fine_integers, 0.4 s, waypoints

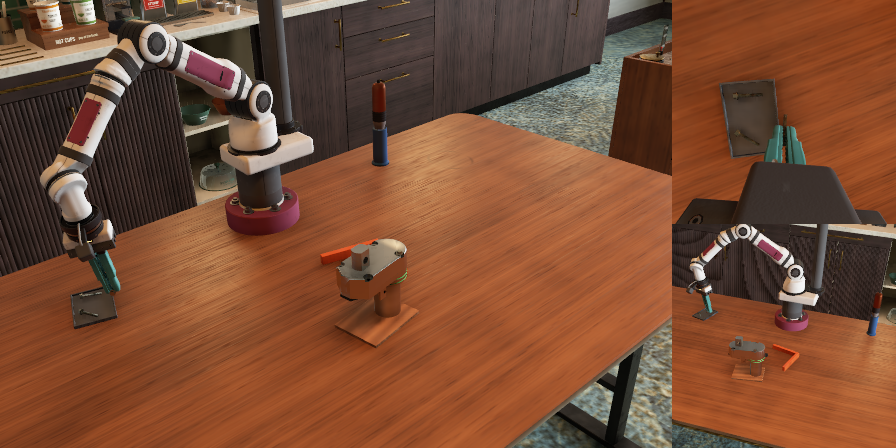R 105 -403 49, -11 16 -98, 43 90 9, 4. Camera 1208 -676 737, -70 52 -49, 61 79 -5
10506,-40259,4859,-6520,-29204,-1948,369

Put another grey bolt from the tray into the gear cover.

17513,-33388,7462,-1114,-32104,-3917,37
